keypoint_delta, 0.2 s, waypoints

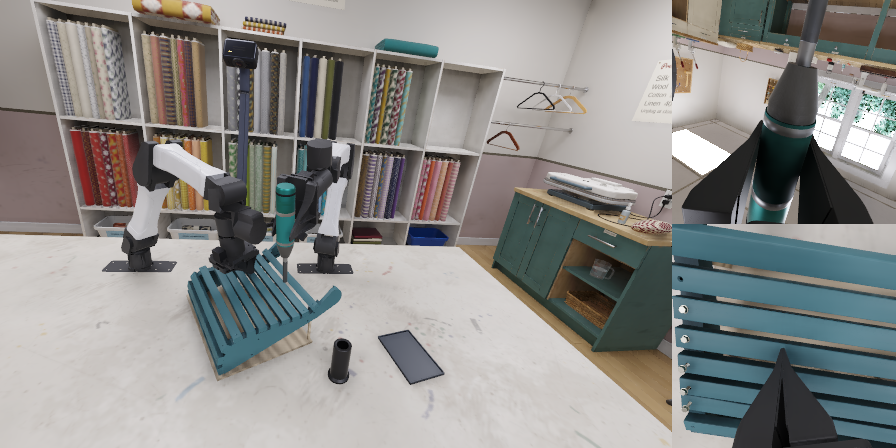R -184 450 721, 9 99 13, 81 1 -58, 0. L -80 259 562, -34 21 -91, 94 3 -35, 37. Camera 556, 4 37 93, 99 -11 0

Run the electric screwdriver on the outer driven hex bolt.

R500500500500500500500500500 L500500500491499503509500497
